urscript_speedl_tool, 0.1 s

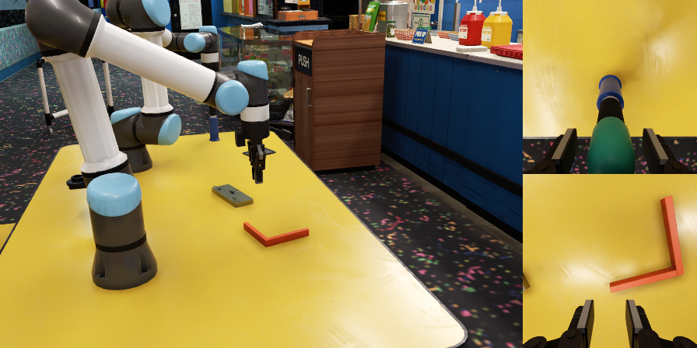R -26 457 1344, 1 100 0, 21 0 -98, 29. L -231 416 2298, 0 100 0, -98 0 -21, 58. Camera 618, -1 32 95, 100 3 0

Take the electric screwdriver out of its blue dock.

speedl(in_tool([0.000, 0.000, 0.000, 0.00, 0.00, 0.00]), a=5) # right
rq_move(169) # right
speedl(in_tool([0.000, 0.000, 0.000, 0.00, 0.00, 0.00]), a=5) # left
rq_move(202) # left
